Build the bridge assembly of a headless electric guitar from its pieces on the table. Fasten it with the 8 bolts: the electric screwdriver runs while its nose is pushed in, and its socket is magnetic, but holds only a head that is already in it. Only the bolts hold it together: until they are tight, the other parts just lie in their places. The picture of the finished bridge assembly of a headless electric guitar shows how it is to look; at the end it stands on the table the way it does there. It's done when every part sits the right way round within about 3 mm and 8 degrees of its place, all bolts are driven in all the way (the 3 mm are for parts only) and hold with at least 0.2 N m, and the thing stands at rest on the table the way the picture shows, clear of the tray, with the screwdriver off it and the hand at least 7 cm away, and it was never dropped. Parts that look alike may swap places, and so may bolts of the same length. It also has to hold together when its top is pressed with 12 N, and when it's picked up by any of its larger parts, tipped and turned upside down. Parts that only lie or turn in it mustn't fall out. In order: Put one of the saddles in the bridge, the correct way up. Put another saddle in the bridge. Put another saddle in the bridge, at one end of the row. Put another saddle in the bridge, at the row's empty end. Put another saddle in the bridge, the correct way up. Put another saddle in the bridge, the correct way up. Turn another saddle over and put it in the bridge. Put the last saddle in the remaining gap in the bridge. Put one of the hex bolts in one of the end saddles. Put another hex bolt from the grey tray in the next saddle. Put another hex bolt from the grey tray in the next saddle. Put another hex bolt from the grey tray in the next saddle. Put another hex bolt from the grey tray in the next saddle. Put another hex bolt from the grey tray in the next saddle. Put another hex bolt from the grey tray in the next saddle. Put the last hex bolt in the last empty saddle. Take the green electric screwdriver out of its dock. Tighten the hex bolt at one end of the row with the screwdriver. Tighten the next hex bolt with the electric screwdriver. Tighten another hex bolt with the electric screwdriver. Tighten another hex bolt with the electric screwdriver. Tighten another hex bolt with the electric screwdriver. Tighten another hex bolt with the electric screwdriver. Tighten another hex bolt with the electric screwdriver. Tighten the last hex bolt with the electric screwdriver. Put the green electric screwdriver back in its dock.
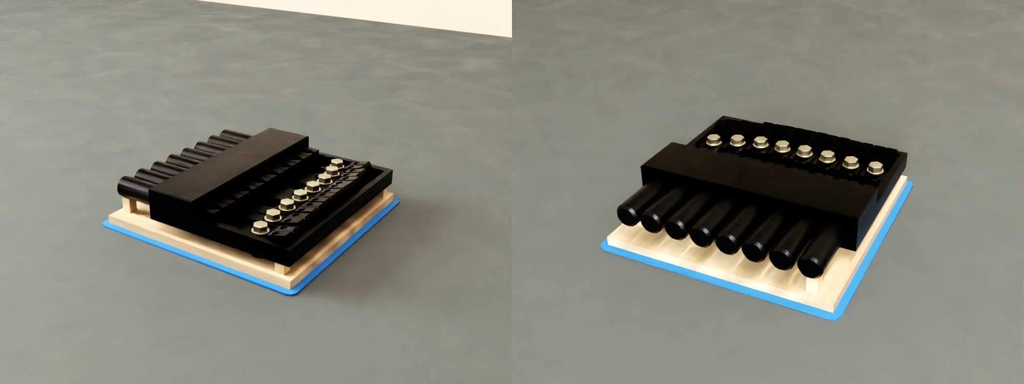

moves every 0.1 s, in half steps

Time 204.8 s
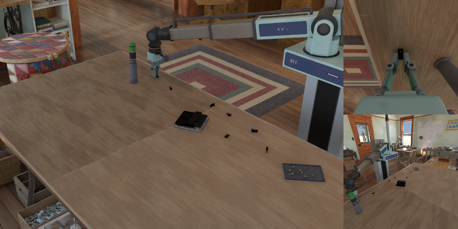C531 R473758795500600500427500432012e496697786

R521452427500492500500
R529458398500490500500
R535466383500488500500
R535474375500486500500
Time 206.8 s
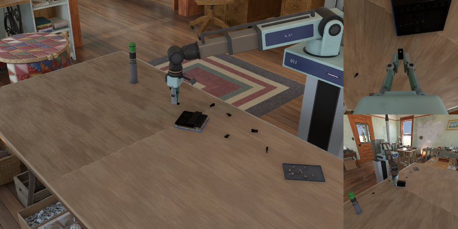C531 R501748692499600501457500410012e526686695

R531516384500488500500
R526520405500490502500
R518524428498492500500
R512528458
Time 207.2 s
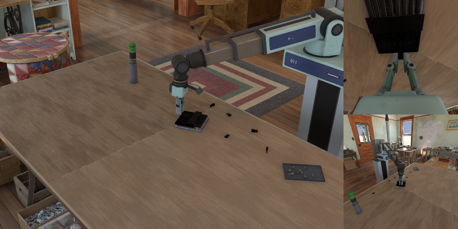C531 R506751675498600501463501407012e530689680

R505528479498498500500
hold
hold
R500502500
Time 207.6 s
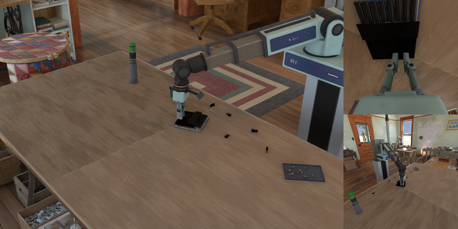C531 R506754672499600500463500407012e531692678

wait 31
R500502502
R500506502498500500500
R500508502
R500510500
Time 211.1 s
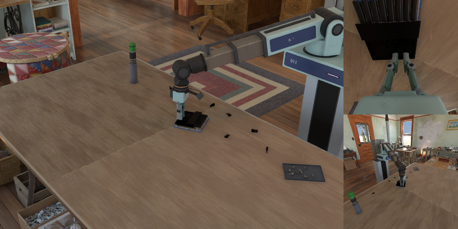C531 R506755673499600500463499407012e531693679

R500508500
R500508500
R500504500
hold
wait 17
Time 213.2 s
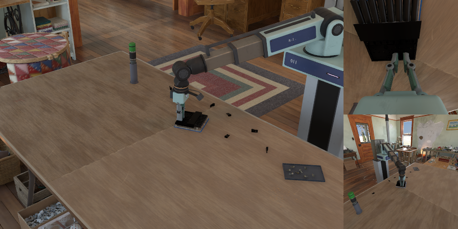C531 R506756673499600500463499407012e531694679

R500500500500500500514
R500500500500500500503
hold
hold
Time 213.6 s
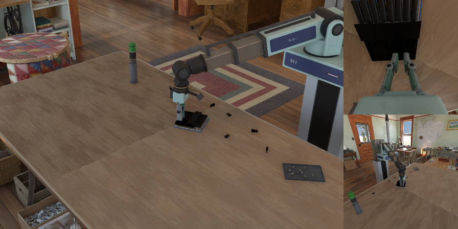C531 R506756673499600500463499407016e531694679

hold
hold
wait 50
R502490498500498500500
R505474497500496500500
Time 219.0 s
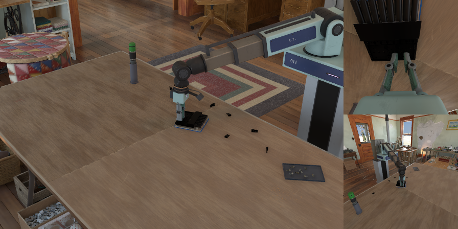C531 R506756673499600500464499407016e531694679

R526462483500478500500
R555460467500456500500
R581466451500434500500
R598476440502422500506
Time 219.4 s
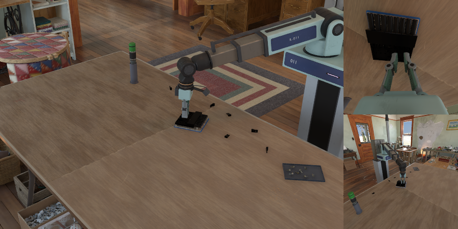C531 R514750668499600499484499401016e538688675

R607488436502414500500
R609496435500412500500
R611502435500412498500
R609508435500412498500
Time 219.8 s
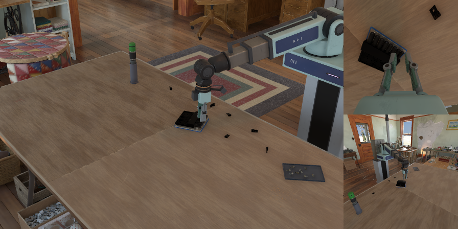C531 R530748658499600500528500404022e555686667

R607514434500412498500
R604522438500414500500
R593532445500426500500
R576540456500440498500
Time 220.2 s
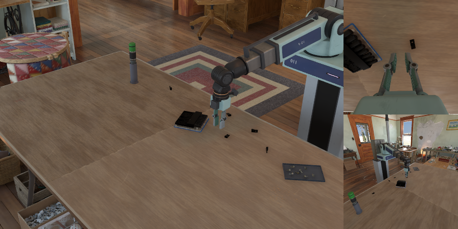C531 R550752646499600500575501434022e571689658

R550542470500460498500
R526538483
R510526494
hold
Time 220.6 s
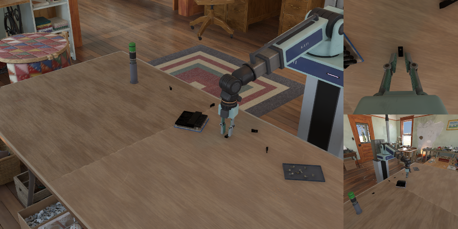C531 R556758642500600501586501448022e576694655

hold
hold
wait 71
R500502500
R500506500
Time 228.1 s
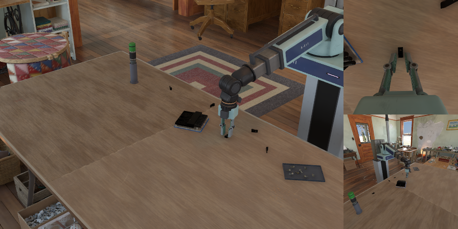C531 R556759642500600500585500448022e576695655

R500508500
R500510500
R500508500
R500506500
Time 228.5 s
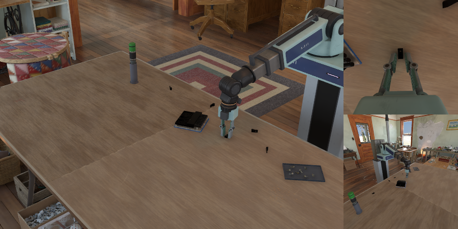C531 R556760642500600500585500448022e576696655

R500504500
hold
R500502500500500500488
hold
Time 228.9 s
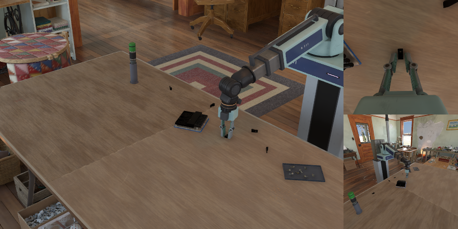C531 R556761642500600500585500448013e576696655

hold
hold
hold
R500500500500500500497
R500500500500500500506
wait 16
R498490502
R497474503500502500500
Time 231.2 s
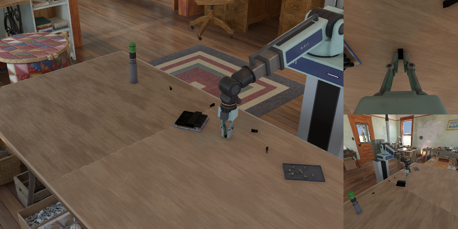C531 R556760642500600500585500448012e576696655

R484456517500514500500
R465444535500532500500
R446446557500550500500
R430456574500564500500
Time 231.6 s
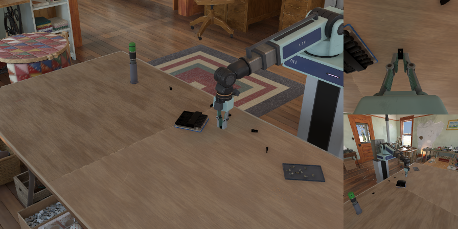C531 R551752647500600500577500436012e572689659

R421468585500572502500
R414476589500578502500
R412484591500580502500
R410488590502580500500
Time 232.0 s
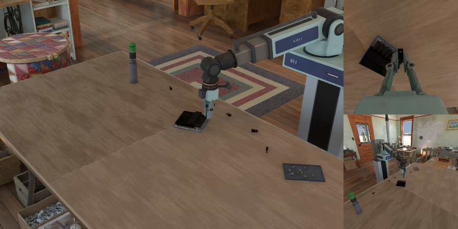C531 R535747664499600499536500407012e560685672

R412496591502580500500
R412502591502580500500
R416510588502576502500
R420514582502572502500
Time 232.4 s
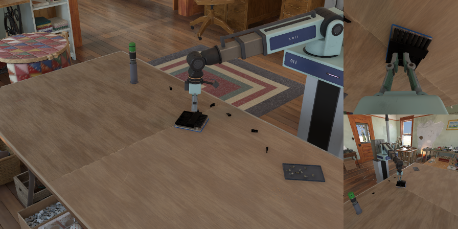C531 R521748679499600500490500400012e546686683

R435522567500560502500
R451530552500548500500
R470532532500530500500
R484530517
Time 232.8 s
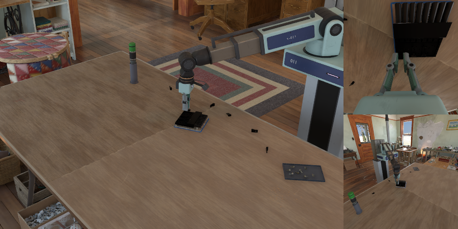C531 R513752687499600500466500406012e537690691

R494520507
R500512502
hold
hold
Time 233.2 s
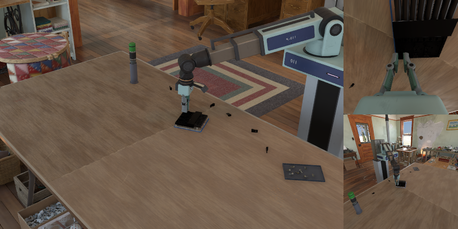C531 R512755688499600501464500407012e537692692

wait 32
R500502502500502502500
R500504502497502503500
R502506502
R502506502
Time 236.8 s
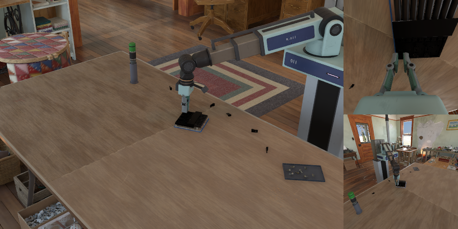C531 R512755688498600500463499407012e538693693

R502506502
R500506502
R500506502
hold
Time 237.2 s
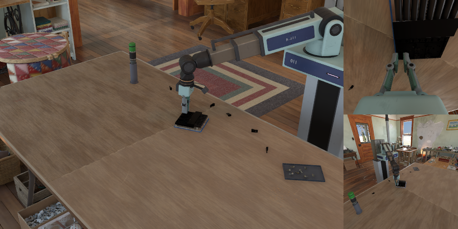C531 R512756689497600499463498407012e538693693

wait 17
R500502500500500500515
R500502500500500500504
hold
hold
